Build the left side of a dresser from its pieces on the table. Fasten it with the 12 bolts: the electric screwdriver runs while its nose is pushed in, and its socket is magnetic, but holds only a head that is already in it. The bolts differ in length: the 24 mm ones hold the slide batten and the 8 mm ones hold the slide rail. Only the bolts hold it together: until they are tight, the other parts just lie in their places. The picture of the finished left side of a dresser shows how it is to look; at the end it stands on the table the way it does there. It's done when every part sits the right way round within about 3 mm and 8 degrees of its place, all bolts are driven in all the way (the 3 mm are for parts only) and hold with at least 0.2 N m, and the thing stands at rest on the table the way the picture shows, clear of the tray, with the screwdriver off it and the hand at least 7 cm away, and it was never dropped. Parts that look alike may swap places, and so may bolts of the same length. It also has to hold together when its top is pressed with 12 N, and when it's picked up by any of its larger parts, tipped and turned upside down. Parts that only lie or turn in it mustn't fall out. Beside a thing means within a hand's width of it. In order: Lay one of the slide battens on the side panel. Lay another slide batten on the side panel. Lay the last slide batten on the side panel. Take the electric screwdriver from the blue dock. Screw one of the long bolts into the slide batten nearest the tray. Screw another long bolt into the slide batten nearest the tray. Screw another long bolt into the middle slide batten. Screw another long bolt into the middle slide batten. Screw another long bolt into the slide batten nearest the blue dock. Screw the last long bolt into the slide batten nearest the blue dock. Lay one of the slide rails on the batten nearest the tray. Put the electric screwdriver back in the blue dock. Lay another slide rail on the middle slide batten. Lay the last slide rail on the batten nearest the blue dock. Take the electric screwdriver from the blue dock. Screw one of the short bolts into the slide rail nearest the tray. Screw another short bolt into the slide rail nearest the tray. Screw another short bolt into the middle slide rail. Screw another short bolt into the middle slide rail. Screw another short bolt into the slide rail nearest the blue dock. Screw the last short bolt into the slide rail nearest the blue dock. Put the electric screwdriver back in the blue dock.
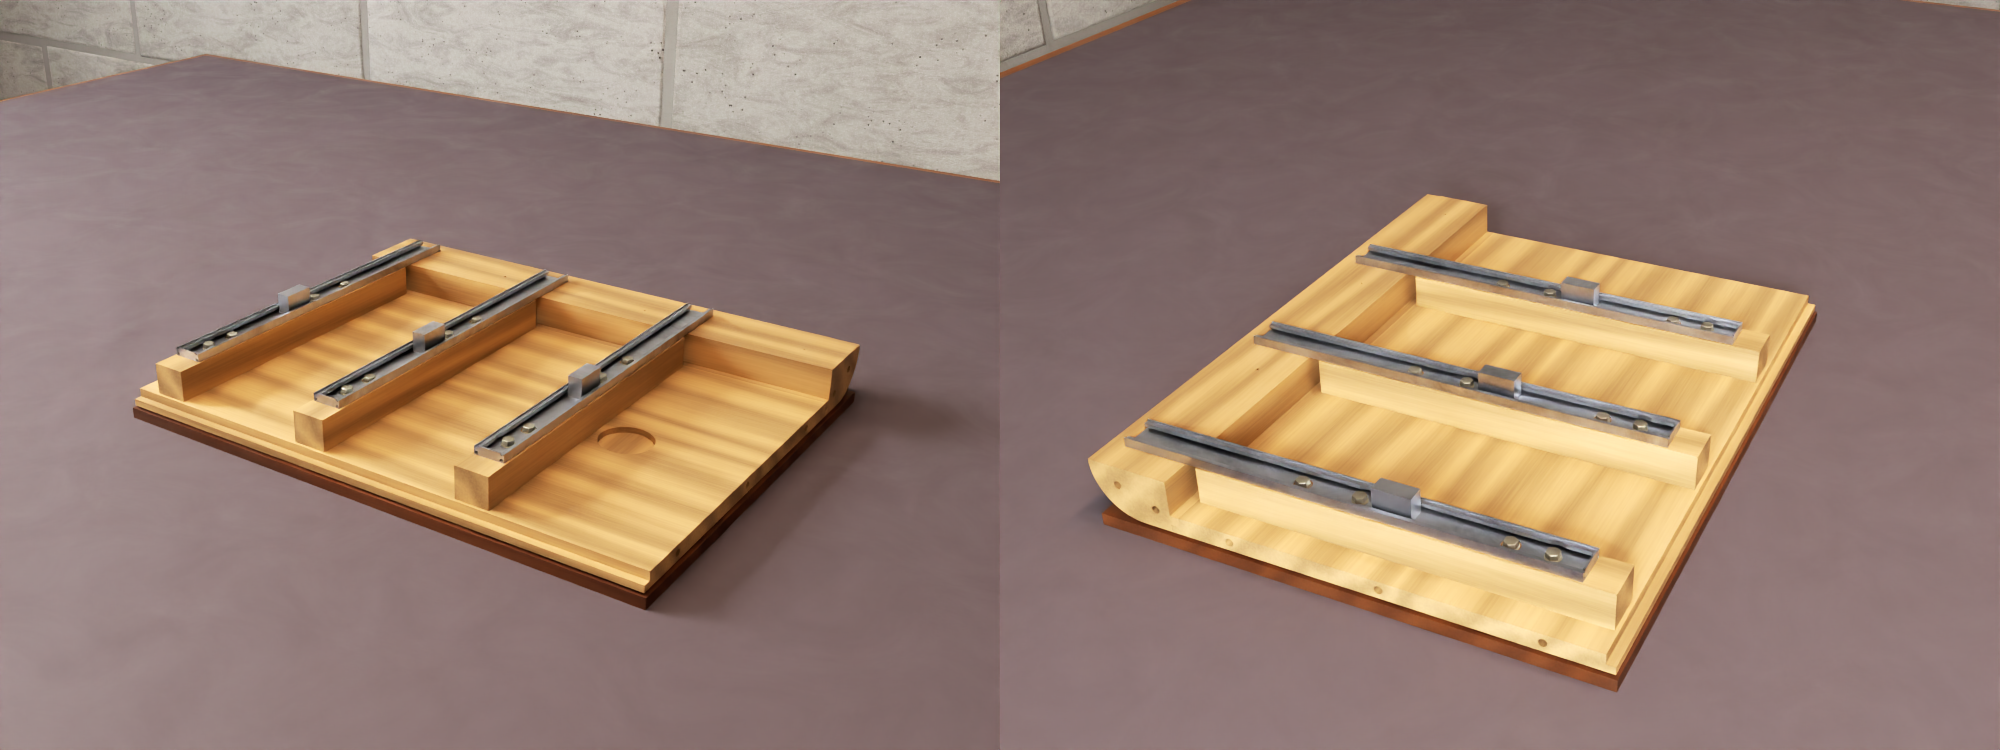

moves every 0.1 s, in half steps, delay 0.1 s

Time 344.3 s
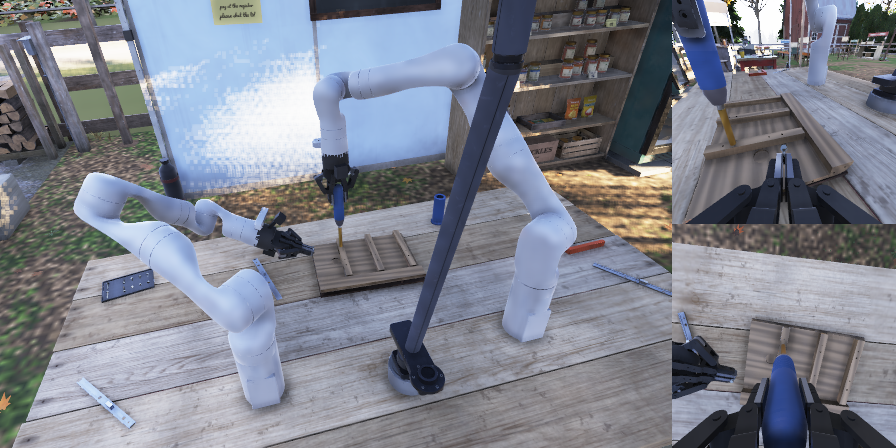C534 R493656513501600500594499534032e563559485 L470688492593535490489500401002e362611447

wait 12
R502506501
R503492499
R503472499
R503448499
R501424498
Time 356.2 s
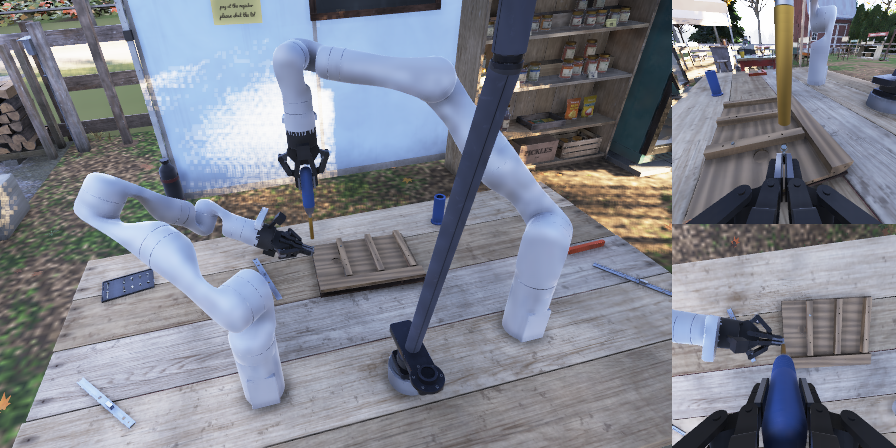C534 R473632492501600500599499512032e548561471 L470688492593535490489500401002e362611447

R502526501
R500518500
R500512500 L500498500
R502508501
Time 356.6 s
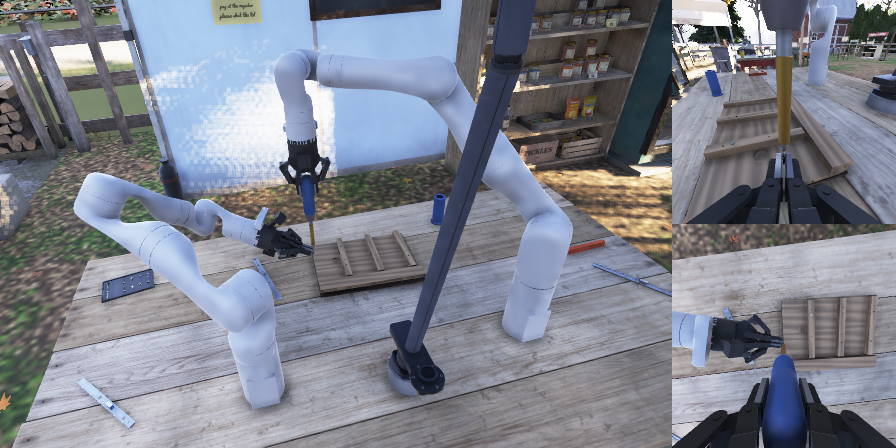C534 R473637492501600500599499512032e549561472 L470688492593535490489500401002e363611447

R502506501
R500502500500504500500
R500502500500506500500
R500498500500502500500
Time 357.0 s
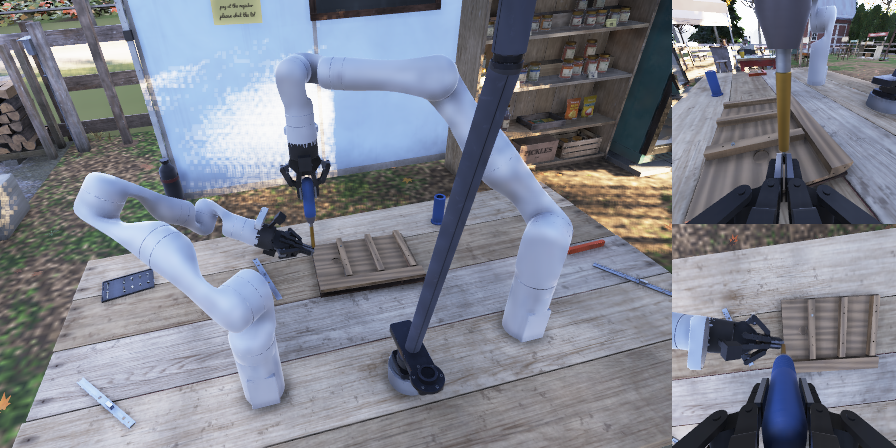C534 R473639492501600500600499510032e549560472 L470687492593535490489500401002e363611447

R500498500500494500500 L500500500
hold
R500498500
hold
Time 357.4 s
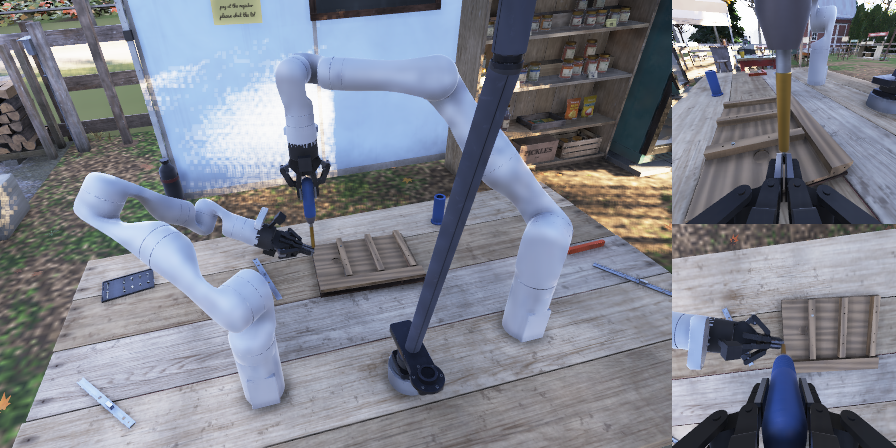C534 R473639492501600500599499512032e549560472 L470687492593535490489500401002e363611447

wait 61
L500502500500500500508
hold
hold
hold
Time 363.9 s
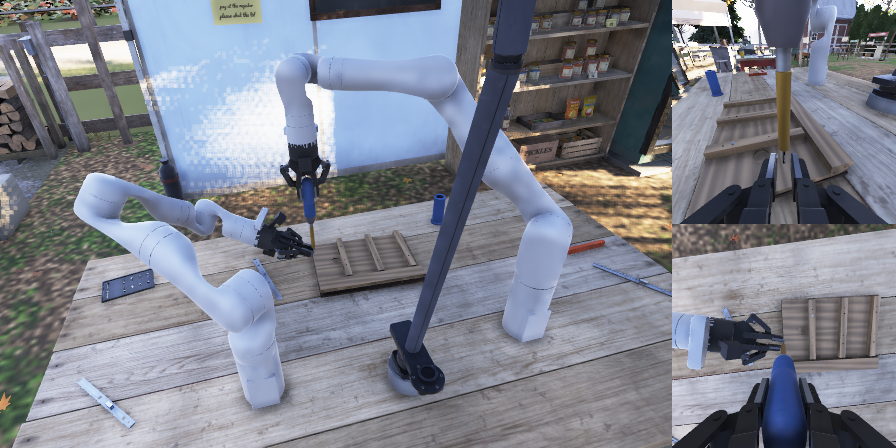C534 R473639492501600500599499512032e549560472 L470688492593535490489500401014e362612447

hold
hold
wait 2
L496498501
L483498501
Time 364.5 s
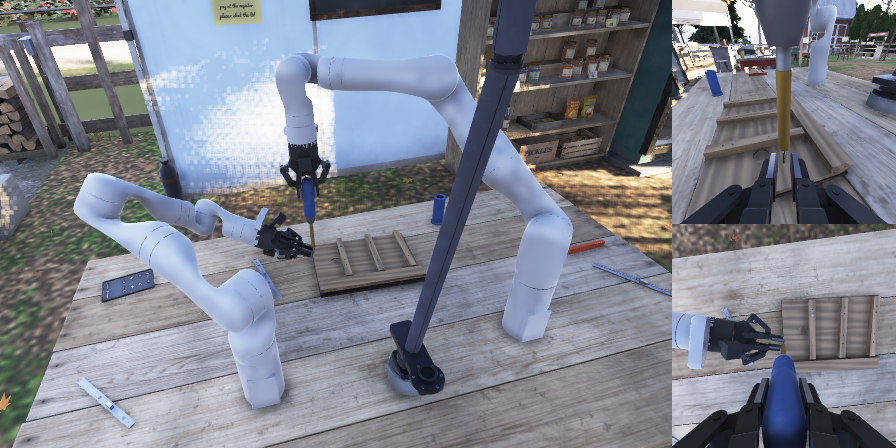C534 R473639492501600500599499512032e549560472 L470688492593535490489500401014e362612447

L465500504
L444502505497498501500
L432500504488492505500
L430498503472480510500
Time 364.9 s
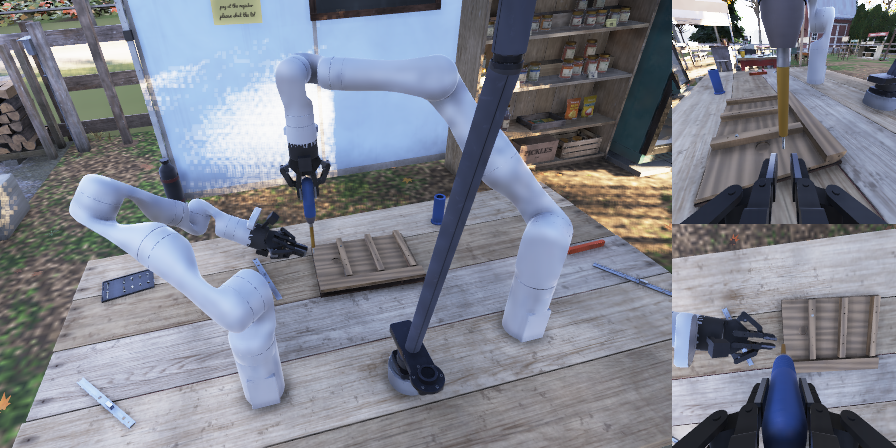C534 R473639492501600500599499512032e549560472 L461688493593536491490499400014e360610443

L435494500458472514500
L440494498451468516500
R504498499e504500508 L444492499448466517500e528420486
R515496498 L442492497448464519500
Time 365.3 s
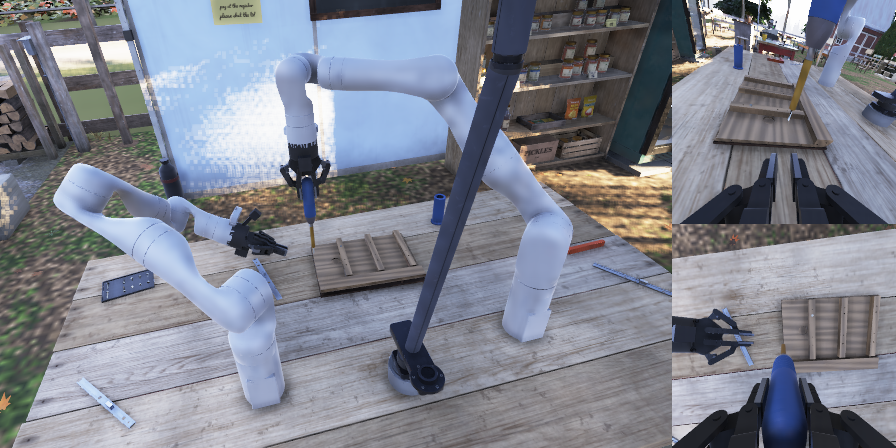C534 R474638492501600500599499512032e549560472 L447687493590543497513468406014e363596438

R532496498 L442492497450464520500
R554496496 L442494498450464518500
R572502498 L442494503451464516500
R583508495 L441494502451462516500
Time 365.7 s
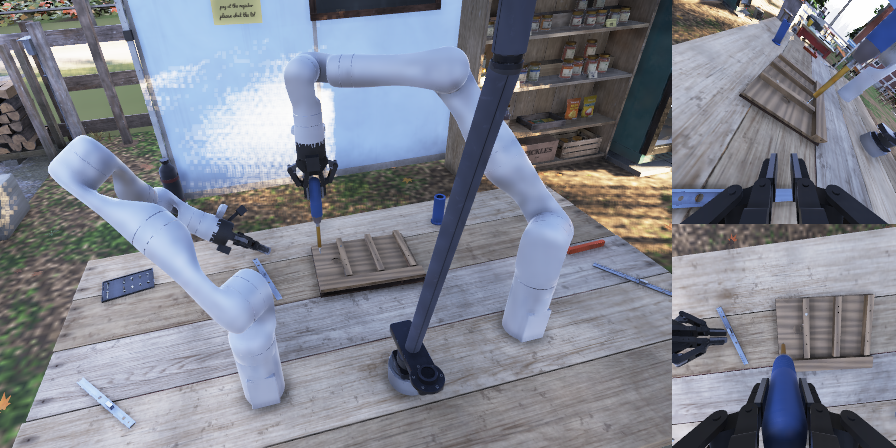C534 R482639491500600500599499512032e560553471 L434685492583555502542440432014e371582437

R580516494 L441496500452458514496
R558528495 L444496499454456513500
R532536498 L444498497456456513500
R513532498 L446496500458456512500
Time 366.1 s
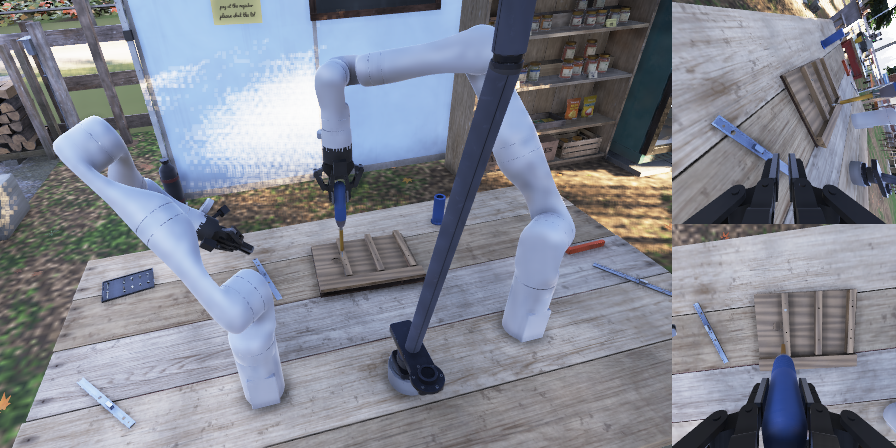C534 R497644490500600500599500512032e571547469 L422684492576565506564428474010e378573437

R504520501 L444498499460456513500
R499510502 L443498501460454513500
L441498500463450511500
L442500497465450512500
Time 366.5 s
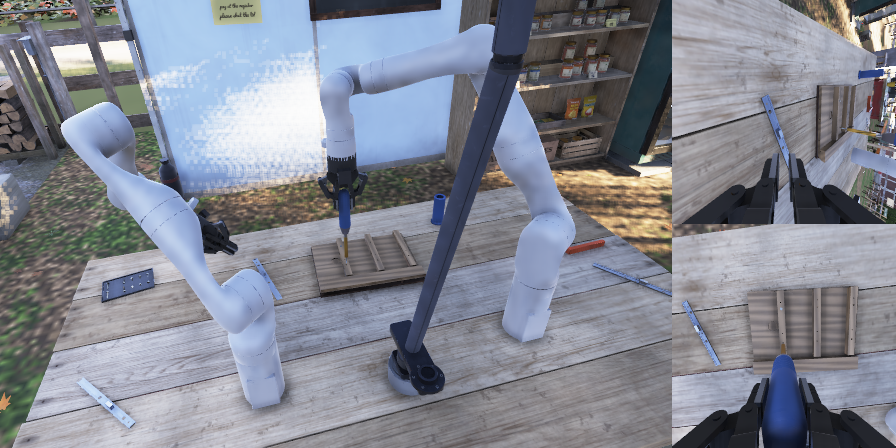C534 R498648490501600500599499512032e570547470 L409683492567574510571433520010e384567437

L448500498465450510500
L448500500468448509500
L444500497468448509500
L444500497470448507500
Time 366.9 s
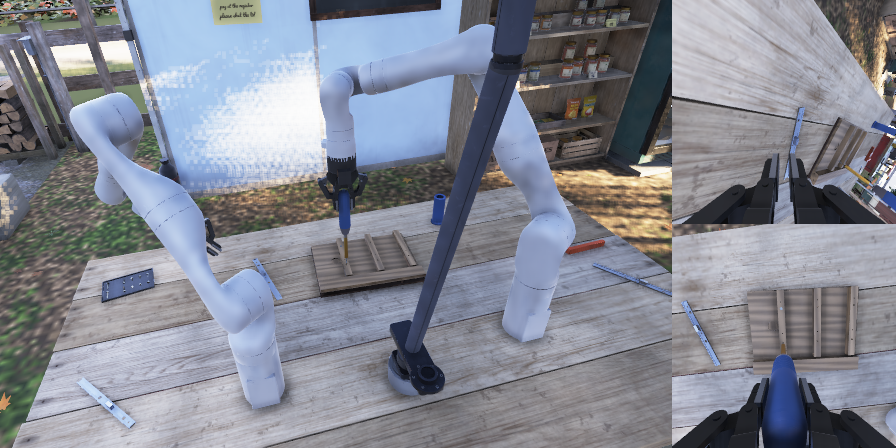C534 R497648490501600500599499512032e570547470 L397683491557581515559448562010e390563438

L446500500473446506500
L442502498473442506500
L442502498475442505500
L440502498477442505500
